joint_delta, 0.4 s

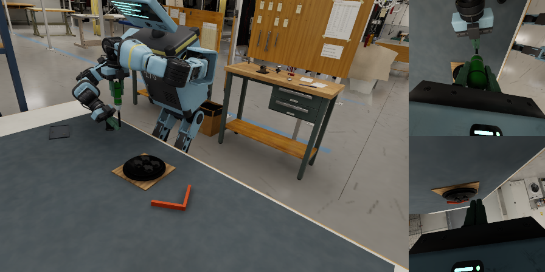R joints 78 23 -71 93 99 -55 127, 439 71 875, -20 79 -57, -97 -24 0, 2. L joints 120 26 -80 107 99 -101 -13, 436 80 1054, 0 1 -100, -100 10 0, 33. Torso joints 429. Base. Camera 1126 1044 1466, -74 -49 -47, -59 80 10

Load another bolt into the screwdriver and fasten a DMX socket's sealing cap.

R501500500501501499501499 L512500485494509511640467 B500500500
